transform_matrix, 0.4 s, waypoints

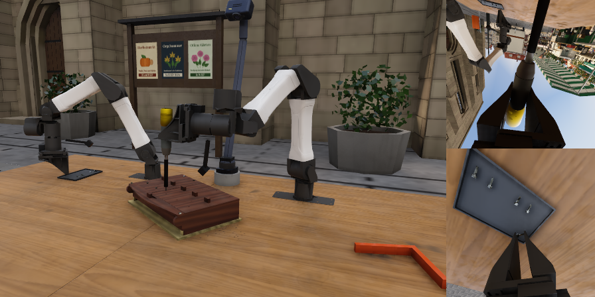R 198 -614 27, 2 -3 -100, 70 72 -1, 14. L 361 -48 229, 4 -100 3, 100 5 3, 29. Camera 1119 433 368, -91 -37 -19, -38 93 1
right matrix: -0.718 0.695 0.018 0.198 0.695 0.719 -0.034 -0.614 -0.037 -0.013 -0.999 0.027; gripper: 0.014
left matrix: 0.028 0.999 0.044 0.361 -0.029 0.045 -0.999 -0.048 -0.999 0.027 0.030 0.229; gripper: 0.029

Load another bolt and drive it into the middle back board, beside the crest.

right matrix: -0.606 0.796 0.009 0.197 0.796 0.606 -0.018 -0.613 -0.020 -0.004 -1.000 0.022; gripper: 0.013
left matrix: 0.031 0.999 0.044 0.361 -0.031 0.045 -0.999 -0.048 -0.999 0.029 0.032 0.229; gripper: 0.024
